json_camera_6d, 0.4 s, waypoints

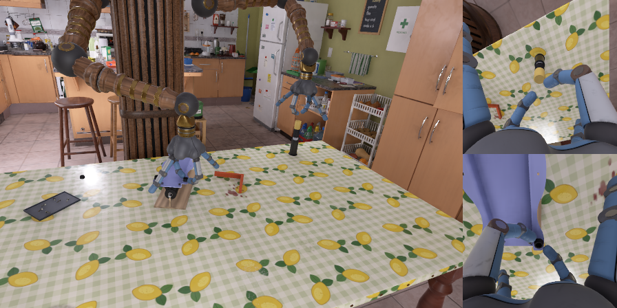R -165 96 1046, -7 91 42, 68 35 -64, 27, tips 0 -24 162, 144 0 160, 0 23 162, -139 0 164. L 351 -206 1472, -6 91 42, 73 -24 64, 28, tips 0 24 163, 146 0 158, 0 -24 163, -146 0 158. Base. Camera 1394, 6 -91 -42
{"right": {"position": [-0.165, 0.096, 1.046], "rotation": [0.727, -0.244, 0.642, 0.684, 0.347, -0.642], "gripper": 0.027, "thumb": [0.000, -0.024, 0.162], "index": [0.144, 0.000, 0.160], "middle": [0.000, 0.023, 0.162], "ring": [-0.139, 0.000, 0.164]}, "left": {"position": [0.351, -0.206, 1.472], "rotation": [-0.677, -0.347, 0.649, 0.733, -0.243, 0.635], "gripper": 0.028, "thumb": [0.000, 0.024, 0.163], "index": [0.146, 0.000, 0.158], "middle": [0.000, -0.024, 0.163], "ring": [-0.146, 0.000, 0.158]}, "base": [0.000, 0.000, 0.000]}

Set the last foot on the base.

{"right": {"position": [-0.180, 0.068, 1.038], "rotation": [0.727, -0.244, 0.642, 0.684, 0.347, -0.642], "gripper": 0.027, "thumb": [0.000, -0.024, 0.163], "index": [0.146, 0.000, 0.158], "middle": [0.000, 0.024, 0.163], "ring": [-0.142, 0.000, 0.161]}, "left": {"position": [0.351, -0.206, 1.472], "rotation": [-0.677, -0.347, 0.649, 0.733, -0.243, 0.635], "gripper": 0.027, "thumb": [0.000, 0.023, 0.162], "index": [0.146, 0.000, 0.158], "middle": [0.000, -0.023, 0.162], "ring": [-0.145, 0.000, 0.158]}, "base": [0.000, 0.000, 0.000]}
